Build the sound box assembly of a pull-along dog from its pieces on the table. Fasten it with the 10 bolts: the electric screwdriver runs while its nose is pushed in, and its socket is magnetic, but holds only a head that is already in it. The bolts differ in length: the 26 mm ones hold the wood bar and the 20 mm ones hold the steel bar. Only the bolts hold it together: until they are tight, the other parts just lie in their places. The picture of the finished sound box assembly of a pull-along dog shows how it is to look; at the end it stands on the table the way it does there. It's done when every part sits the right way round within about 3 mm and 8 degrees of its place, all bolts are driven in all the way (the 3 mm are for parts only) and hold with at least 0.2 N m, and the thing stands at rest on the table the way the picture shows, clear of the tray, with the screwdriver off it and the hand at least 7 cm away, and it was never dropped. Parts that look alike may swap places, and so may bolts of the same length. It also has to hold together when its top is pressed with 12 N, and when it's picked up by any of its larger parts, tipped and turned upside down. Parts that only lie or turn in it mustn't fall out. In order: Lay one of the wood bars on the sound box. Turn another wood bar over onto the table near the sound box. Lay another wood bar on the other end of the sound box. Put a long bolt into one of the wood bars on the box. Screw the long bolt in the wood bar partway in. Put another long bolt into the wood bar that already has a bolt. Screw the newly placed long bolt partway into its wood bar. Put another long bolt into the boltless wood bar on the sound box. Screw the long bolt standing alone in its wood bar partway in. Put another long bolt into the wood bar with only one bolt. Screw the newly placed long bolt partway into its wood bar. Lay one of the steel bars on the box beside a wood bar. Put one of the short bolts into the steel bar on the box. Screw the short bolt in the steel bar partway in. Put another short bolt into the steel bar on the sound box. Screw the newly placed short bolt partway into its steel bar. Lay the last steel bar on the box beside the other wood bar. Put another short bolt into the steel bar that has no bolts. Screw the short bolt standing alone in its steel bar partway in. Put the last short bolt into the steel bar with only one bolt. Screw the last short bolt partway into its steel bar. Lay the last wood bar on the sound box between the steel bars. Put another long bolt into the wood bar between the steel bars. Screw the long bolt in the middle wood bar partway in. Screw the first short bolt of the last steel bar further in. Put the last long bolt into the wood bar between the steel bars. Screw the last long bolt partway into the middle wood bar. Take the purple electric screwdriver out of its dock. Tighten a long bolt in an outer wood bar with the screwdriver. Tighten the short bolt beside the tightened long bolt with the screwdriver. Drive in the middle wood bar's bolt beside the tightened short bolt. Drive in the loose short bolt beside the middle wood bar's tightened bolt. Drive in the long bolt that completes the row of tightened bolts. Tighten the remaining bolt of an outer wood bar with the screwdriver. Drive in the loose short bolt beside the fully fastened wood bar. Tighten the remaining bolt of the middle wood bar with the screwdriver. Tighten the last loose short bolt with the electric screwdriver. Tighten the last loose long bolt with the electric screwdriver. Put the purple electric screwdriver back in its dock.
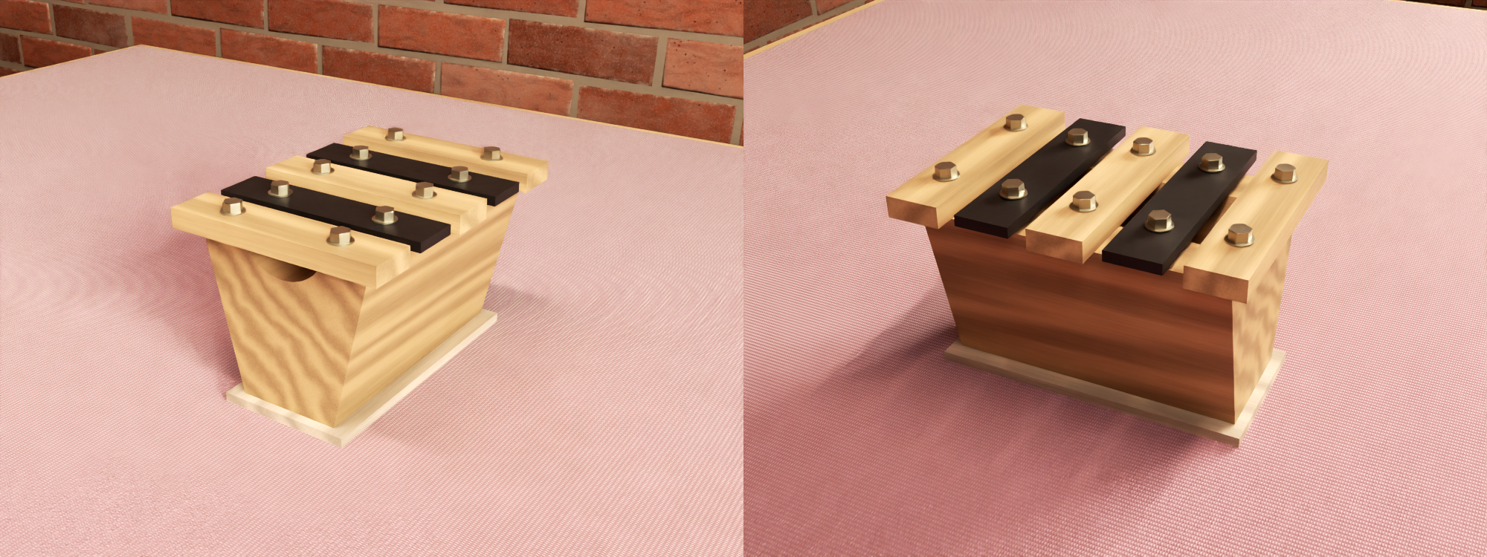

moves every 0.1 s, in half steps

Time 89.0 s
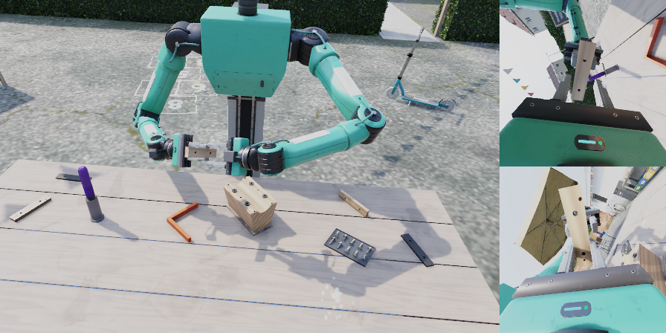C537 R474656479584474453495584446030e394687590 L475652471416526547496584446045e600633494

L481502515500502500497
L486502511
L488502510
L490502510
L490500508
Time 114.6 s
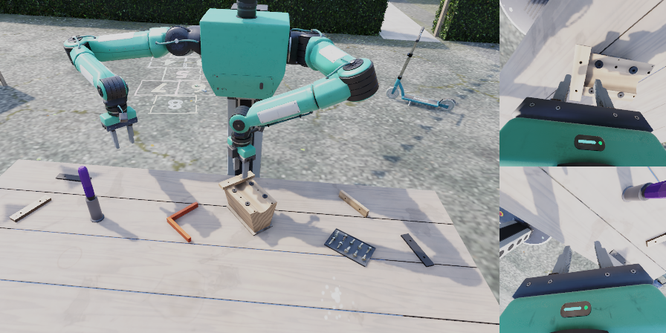C537 R392674512501600500423501436046e341613589 L502687495501600500556500417045e583591483

R421538468498536502500 L580460485500504500500e583464524
R420538470498538502505 L595468482500504500500
R419534474500538500500 L599474480500504500500
R419534476500536500500 L597478482500504500500
R417538474500536502500 L595482482500504500500e589484548
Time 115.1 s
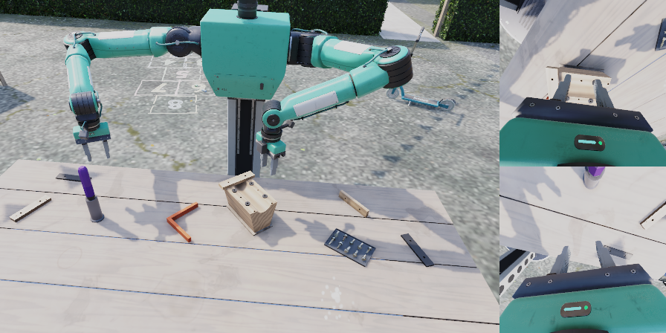C537 R370685504501600500406501466051e340610591 L527679490500600500552500415045e609584492

R418540472500536502500 L595480482500504500500
R416540470500538502500 L598476480500504498500
R416536470500538502504 L599474482500504498500
R415536474500538502500 L598476480500506500500e577492566
R417536476498536502500 L594476479500506500500
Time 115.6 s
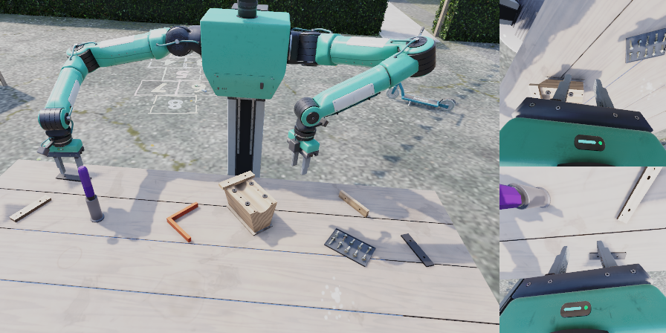C537 R346695496500600500400500502055e342620588 L553673484500600501548501412045e632581509

R417540474498536502500 L593472481e572522571
R420542472500538500500 L593472481500504498500
R417538468500538502500 L598476476500504500500
R419536468500536502500 L592480477500504500500
R424536471500534502500 L580482485500504498500
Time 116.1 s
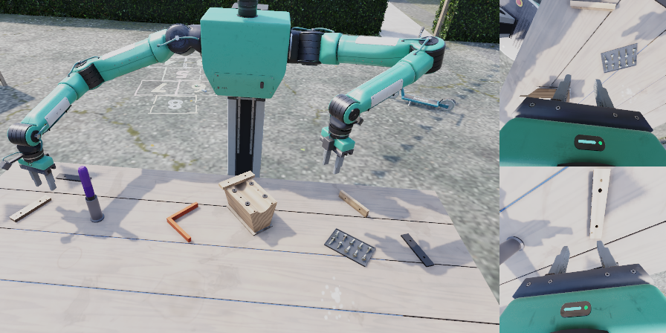C537 R323707488501600500407501536055e346634578 L578667478499600501545501411045e650586530

R435536475500530502500 L565484490
R453534481500524502500 L546488493498502500500
R474532489500514502500 L529492495
R493528497500506502500 L512496500
R502520498 L504498503
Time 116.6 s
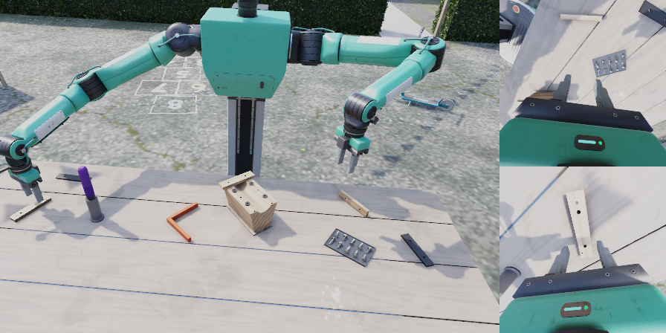C537 R314716485501600500413500550055e351641568 L586665477500600500544500410045e654588538

R502508500
hold
hold
hold
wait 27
R502498502500500500493
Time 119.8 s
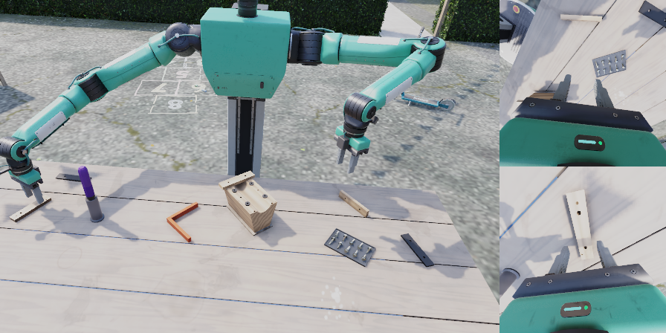C537 R314717484500600500413500550055e352641567 L586665477500600500544500410045e654588538

R501506504
R499514506
R499516506
R499514506
R499514504
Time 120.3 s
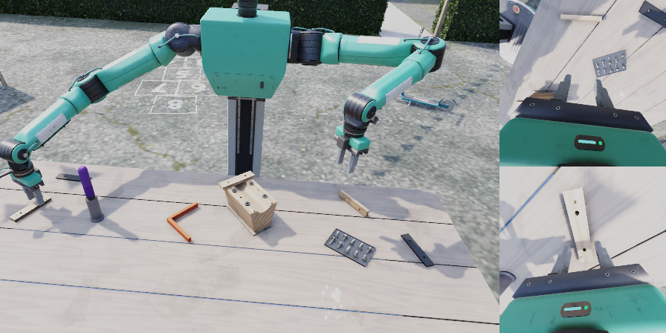C537 R314720485500600500413500550048e352643567 L586665477500600500544500410045e654588538

R499512504
R500512502
R500512500
R502508498
hold
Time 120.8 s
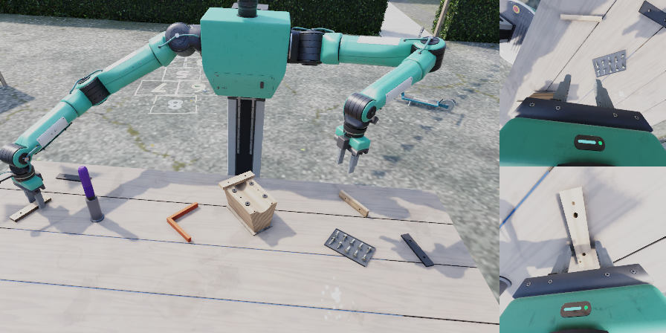C537 R313724485500600500413500550048e354644566 L586665477500600500544500410045e654588538

hold
hold
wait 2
R502498502498500502460
R502498502498500502460
R502496502500500500460
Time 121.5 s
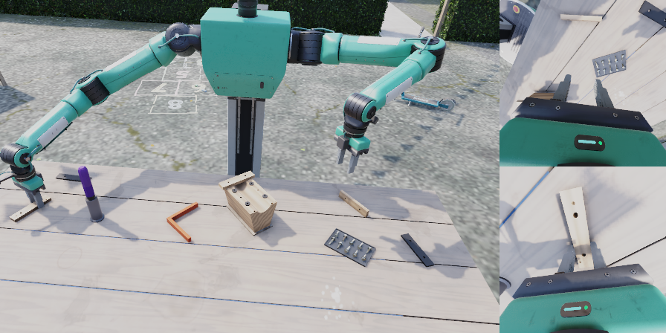C537 R313724485500600499413500550030e353644566 L586665477500600500544500410045e654588538

hold
R502498502
hold
hold
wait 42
L500498502
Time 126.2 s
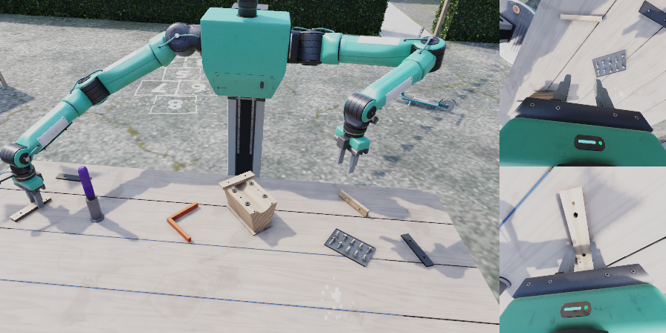C537 R313724485500600500413500549029e353644566 L586665477500600500544500410045e654588538

R502484500500502498500e498504500 L487498502503500505500
R504466499498504498500 L469498500506500509500e486492477
R511450498497510493500 L449498500511500516500
R518438499498514491500 L431496501514498523500
R535428501498518487500 L416496502517498528500
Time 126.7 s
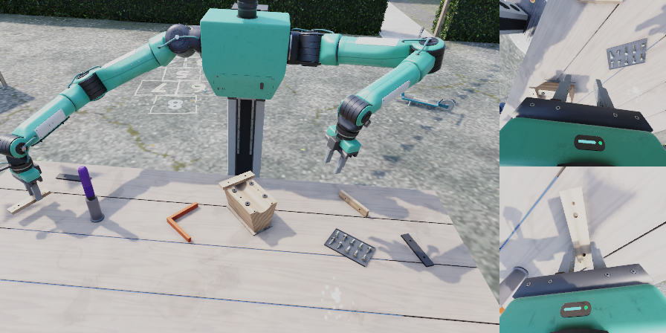C537 R317713484505600498418505557029e351641569 L573664476486599509543515411045e651587531

R549416499497522483500 L408490503518498532504e470500454
R557414499498524481500 L404488504520498534500
R562414498498524479500 L402488503519498536500
R562412498498524479500 L400488501519498536500
R561414502498524479500 L400486499520496534500e463520450
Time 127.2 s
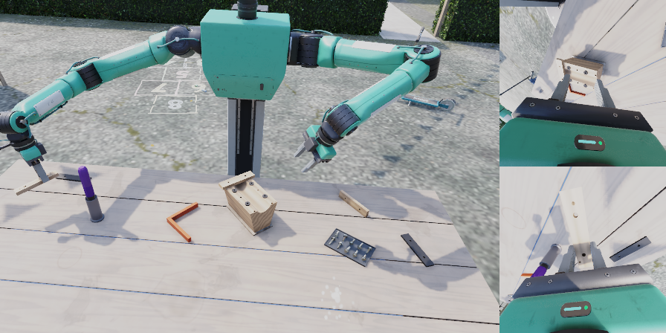C537 R332690484521598493435519573029e346634577 L546662476456586526536544418049e643590519

R561414502498526479500 L398486501520496534500
R563416500498526479500 L398488503520498534504
R569418501500526480500 L398488501521498537500
R573420500500526478500e497486514 L400486499521498537500e454546454
R575420500501528474500 L404488500522498535497
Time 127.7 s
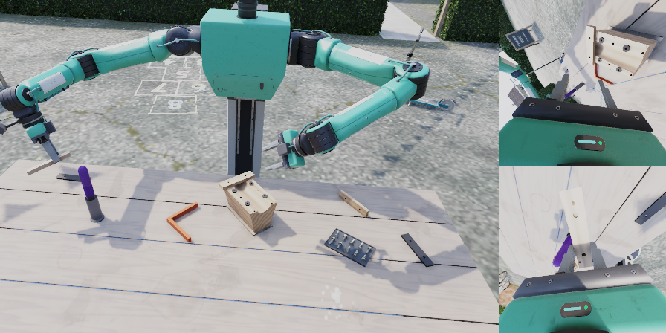C537 R350668483536592485459530586029e343626583 L518658476432561540519568429053e631599506

R575424500503528472500 L406490502520498534500
R582432499506530471500 L406492500520498534500
R586438498506530469500 L411488497520498534500
R593442495509530465500 L417490498519498528500e446558471
R595446494511532463500 L428490504514498521500
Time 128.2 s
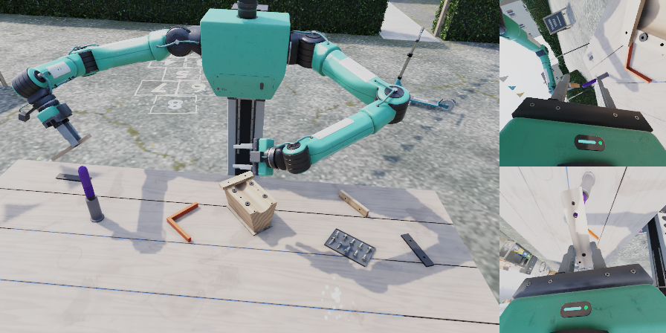C537 R372652482555580478494530595029e342623586 L494656475418532548499583444050e617615497

R596456496512532460500 L439496513508498514500
R598462500514532458500 L449504521502498509500
R601472503517532454500e508528510 L461508523
R602480501517532454500 L473508521
R604490500517528452500 L485506513500500500500
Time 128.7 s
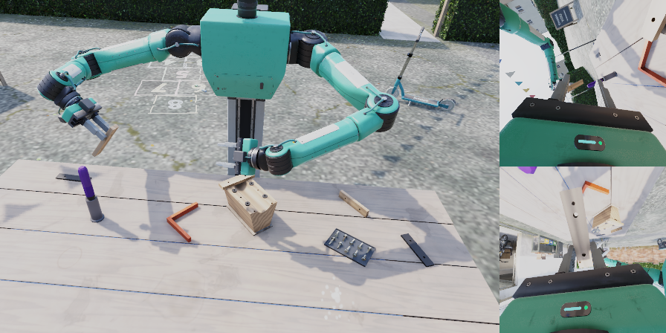C537 R399645481575558469532510594029e344628589 L482657480416526548495584446050e610621494

R604494498519526453500e518556499
R604498498521524453500
R606502500523520454500 L504498503
R606506502524518452500e528568491
R602504499524516452500
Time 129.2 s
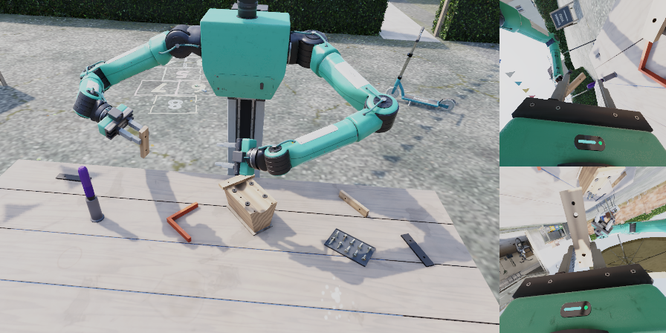C537 R427645481588529462546473585029e349643589 L482658480416526548495584446050e609622494

R600508499526514452500e541576488
R598512497525512454500
R600514497525510454500
R600514497526508452500e564588486
R598518497526506452500
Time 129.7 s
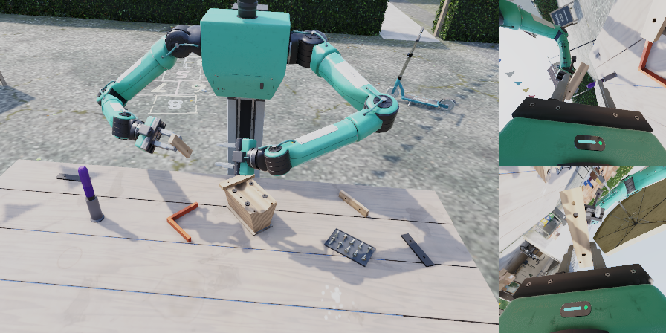C537 R453649479590498457532436570029e362663586 L482658480416526548495584446050e609622494

R594522496523504454500
R584522498522504457500
R569520501519502463500
R550516504514502472500e570556507
R534512502510502480500
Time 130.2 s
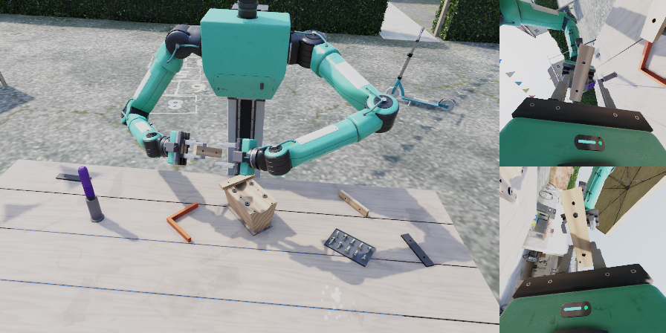C537 R472655479585476453508417556029e383683586 L482658480416526548495584446050e609622494

R518506501506500489500
hold
hold
hold
R502498502
hold
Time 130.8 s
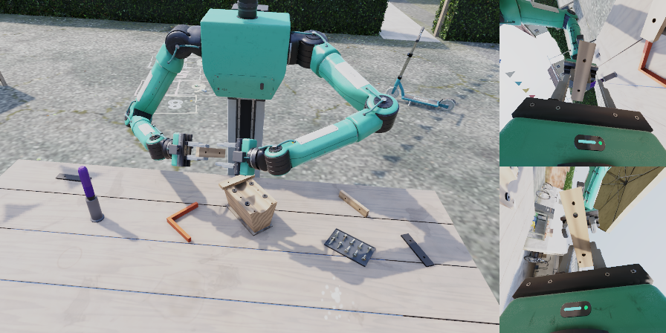C537 R473655479584474452505416554029e386685587 L482658480416526548495584446050e609622493

hold
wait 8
L500498502500500500494
L491498506
L484500511
L483502513500502502500
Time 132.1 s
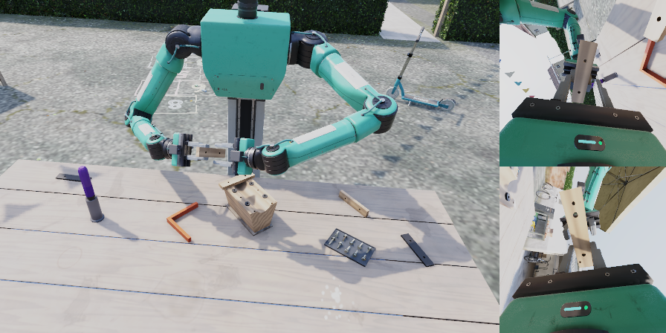C537 R473655479584474452505416554029e386685587 L479658481416526548495584446044e608622493

L488500512
L490500508
L490500508500500500503
L490500508
L492500509500500500495
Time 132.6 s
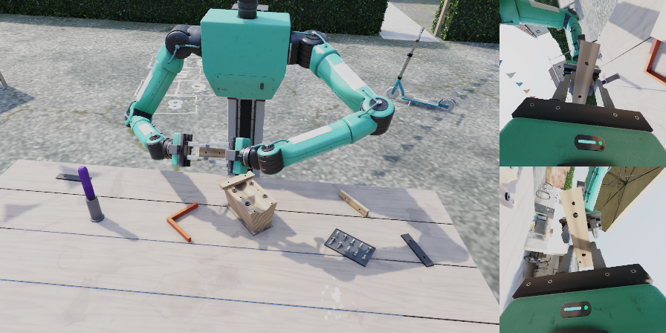C537 R473655479584474452505416554029e386685587 L476658483417525549494584446047e606623492

hold
hold
L500498502
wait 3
L502498502
hold
hold
L502498502500500500460
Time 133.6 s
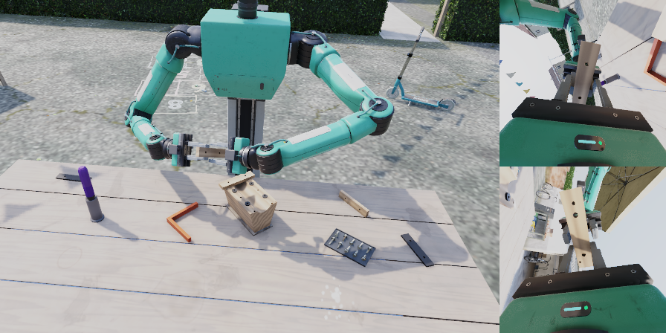C537 R473655479584474452505416554029e386685587 L476658483417525549494584446039e605624492

L502498502500500500460
L502498502500500500470
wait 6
R500498502500500500516
hold
hold
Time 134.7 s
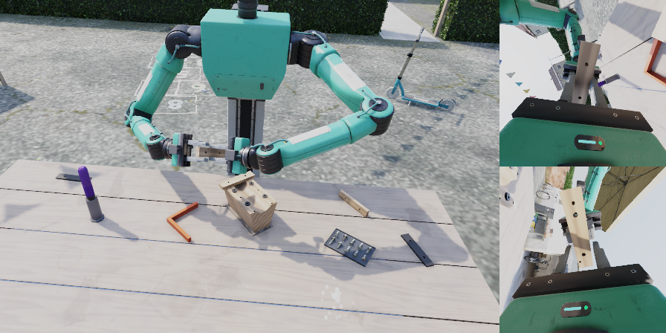C537 R473655479584474453505416554046e386685587 L476658483417525549494584446029e605623492

hold
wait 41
R497500504
R490502508 L502498500
R481504515 L504498501
R472508521 L506496499
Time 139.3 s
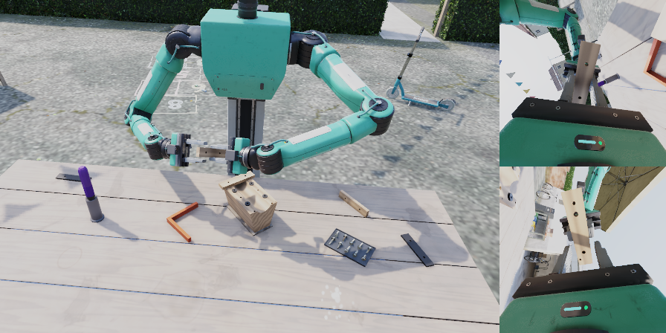C537 R471656480584474452505416554045e385685589 L476658483417525549494584446029e606623492

R461510525 L511502498497500495500
R452512525e494492542 L516510499492500486500
R457510524499500506500 L522522500487498473500
R472508519497500518500 L531534500481498462500
R476506520494498533500 L541544500475498452500e489394484
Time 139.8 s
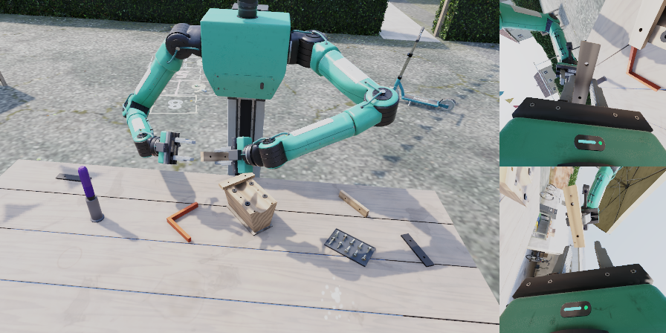C537 R460659486586479453510417555045e379680598 L481663482423544545509578439029e607613491

R469508525491498547500 L549550497470500445500
R461508531489496557500e395396494 L554550494469498439500
R454512536488494565500 L558550495467496437500e429358488
R450512537486490573500 L562548494467498439500
R450510539486486573500 L565546492467498439500e402392500
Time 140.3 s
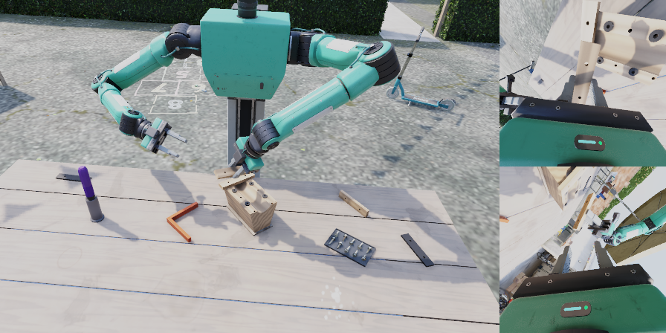C537 R449662494587523457548440565045e352648596 L496677481459588524545543422029e593577488

R447510541488480573500 L563544492470496443500e411432499
R445508540490476571500 L552538494475498452500e429468497
R445506542493474570500 L538532495478498465500e449496492
R443506544497470569500 L525530499485498475500e470518488
R443506544500464565500 L514526501490500486500e488534488
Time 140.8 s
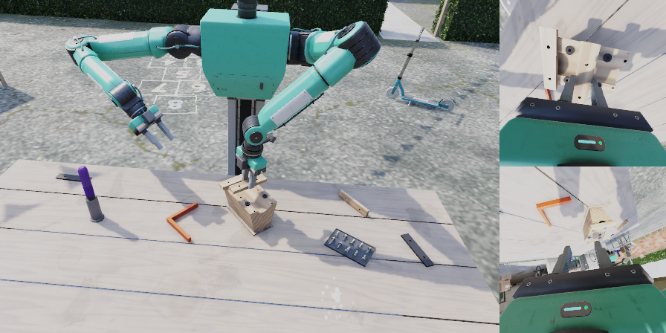C537 R434665505563572471556483581045e341613592 L508688479496600503557504418029e577569487

R441506544502460564500 L506526501495500493500e502542488
R438504545506458562500 L501526504e509546487
R438502545511458561500 L500522502e508540489
R443500542512460555500 L500516502500500500500
R450498537511462549500
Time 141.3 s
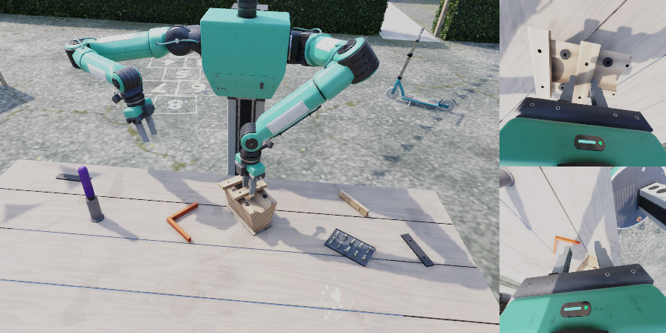C537 R417666516521597492525503597045e341617587 L508694479500600501557501418029e578578484

R463496532511468537500
R475496522509478526500
R488498512505486515500
R499500506503494507500
hold
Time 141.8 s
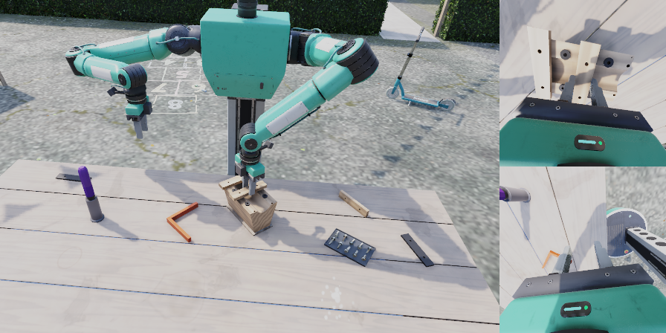C537 R410665520500600500507500600045e342622583 L508694479500600501557501418029e578578484

hold
R502498502
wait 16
L504500501
L504504501
L504508501
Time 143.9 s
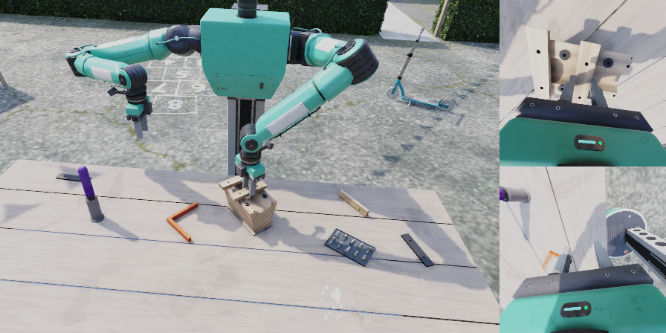C537 R410665520500600500507500600045e342622583 L508695478500600501557501418029e578579484

L502508502
L502506502
L502504502
L504504503
hold
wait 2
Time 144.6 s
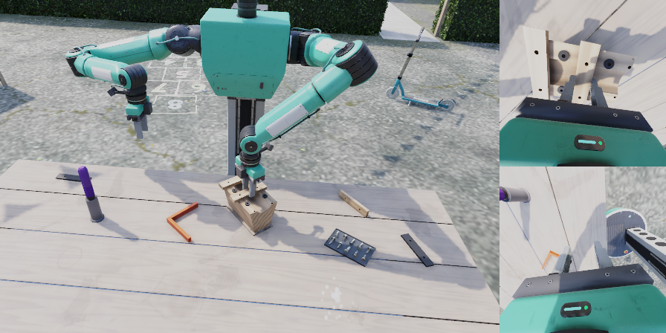C537 R410666520500600500507500600045e342622583 L508697478500600501557500418029e578580484

hold
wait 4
Le545566497
hold
L506504501
hold
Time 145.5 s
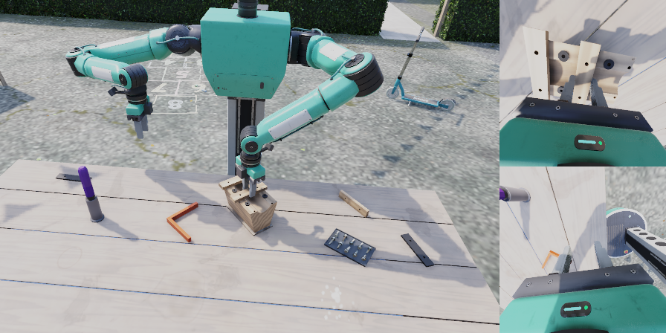C537 R410665520500600500507500600045e342622583 L508697478500600501557501418029e584587483

hold
hold
hold
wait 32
L503504505500498500500
L505504505
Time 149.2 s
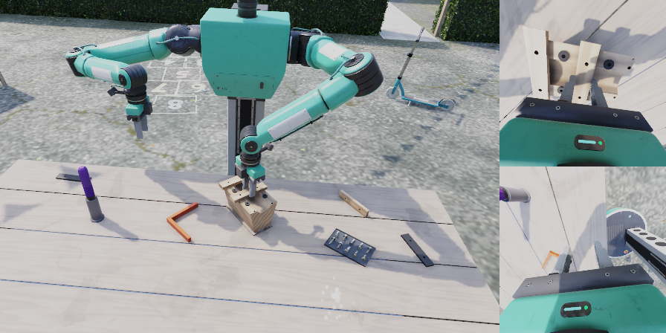C537 R410665520500600500507500600045e342622583 L508697479500600501557500418029e584587483

L505502505500502500500
L505502505500506500500
L505504505500500500500
L506504503500494500500
L506502503500498500500
